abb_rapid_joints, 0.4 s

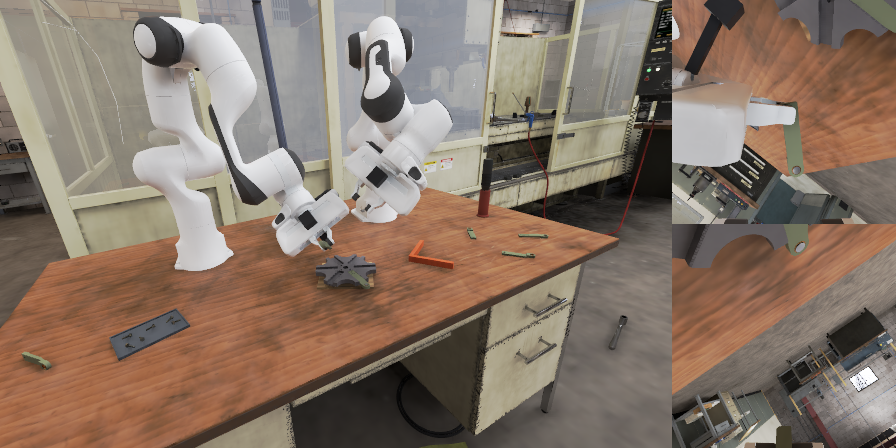R joints 9 8 28 148 -138 40 16, 469 -89 145, 84 14 -53, 20 82 53, 7. L joints 38 9 -9 126 63 54 -72, 505 1 246, -19 -69 -69, 78 32 -54, 34. Camera 1143 -393 473, -84 42 -35, 47 88 -6
T_ROB_R: MoveAbsJ [8.9,8.0,28.5,148.1,-137.8,39.6,15.8], vmax, fine, tool0;
T_ROB_R: g_MoveTo 6.8;
T_ROB_L: MoveAbsJ [38.0,9.2,-9.4,125.7,63.2,53.8,-71.8], vmax, fine, tool0;
T_ROB_L: g_MoveTo 34.3;

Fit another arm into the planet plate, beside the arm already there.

T_ROB_R: MoveAbsJ [16.0,9.8,33.3,146.9,-131.8,52.7,11.6], vmax, fine, tool0;
T_ROB_R: g_MoveTo 0.1;
